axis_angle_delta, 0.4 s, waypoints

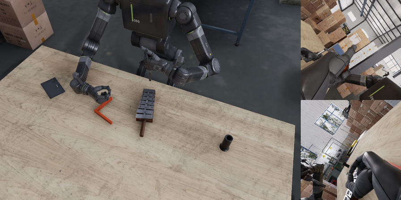R 478 -3 135, -53 84 13, 84 54 1, 0, tips 18 38 106, 20 51 108, 6 44 65, -10 42 58, -22 41 52. L 307 123 337, -69 -70 18, -72 68 -10, 0, tips 69 -94 79, 22 -33 69, 5 -29 61, -12 -28 58, -29 -50 72. Base. Camera 1167 517 1083, -58 -25 -77, -40 91 1

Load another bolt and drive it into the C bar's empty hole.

right position: -0.2 4.3 0.5; rotation: 0.78 0.62 -0.11 7.4; thumb: 0.1 0.4 -0.1; index: 0.1 -0.3 -0.2; middle: 0.0 0.0 0.0; ring: 0.0 -0.1 0.1; little: 0.1 -0.1 0.1
left position: 0.0 0.0 0.0; rotation: 0.79 -0.61 0.08 0.3; thumb: -0.4 -0.2 0.1; index: 0.1 -0.2 -0.5; middle: 0.0 -0.4 -0.2; ring: 0.0 -0.3 -0.4; little: 0.0 0.0 -0.1
base: 0.0 0.0 0.0
